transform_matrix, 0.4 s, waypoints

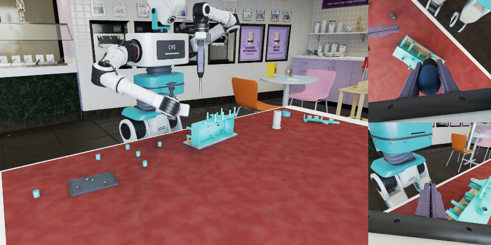R 359 -182 155, -61 73 -31, 78 61 -12, 2. L 369 -26 329, 0 1 -100, -63 78 1, 35. Base. Camera 1193 -997 462, -66 69 -30, 72 69 -1
right matrix: -0.100 0.783 -0.614 0.359 0.320 0.609 0.726 -0.182 0.942 -0.124 -0.311 0.155; gripper: 0.002
left matrix: -0.779 -0.627 -0.004 0.369 -0.627 0.779 0.008 -0.026 -0.002 0.009 -1.000 0.329; gripper: 0.035
base: 0.000 0.000 0.000

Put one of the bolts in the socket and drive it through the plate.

right matrix: -0.078 0.766 -0.639 0.344 0.103 0.643 0.759 -0.111 0.992 -0.006 -0.129 0.173; gripper: 0.004
left matrix: -0.769 -0.640 -0.001 0.342 -0.640 0.769 -0.002 -0.077 0.002 -0.001 -1.000 0.329; gripper: 0.025
